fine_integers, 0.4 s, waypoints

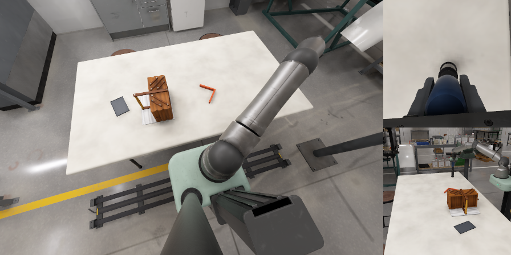R 414 -651 176, 0 -26 -97, -100 0 0, 34. Base. Camera -10 133 803, 39 -11 -91, -28 -96 0
41373,-65062,17623,20833,-20823,2695,3419,0,0,0

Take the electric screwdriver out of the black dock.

41431,-64983,21317,20838,-20828,2688,2420,0,9,0
